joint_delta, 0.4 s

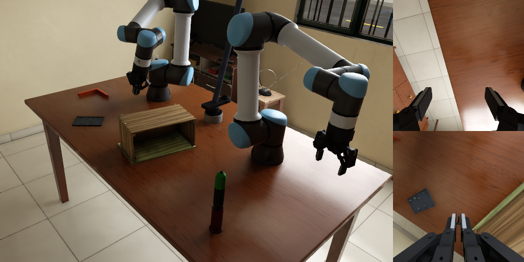R joints 29 -6 115 104 106 5, 382 -161 979, 5 -28 -96, -41 87 -28, 6. L joints -78 -10 112 102 90 -90, 275 794 1021, -1 -1 -100, -21 -98 1, 84. Camera 1223 1163 1638, -60 -63 -49, -74 67 4

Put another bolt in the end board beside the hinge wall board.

R646461560614507789501 L501499502504502501500
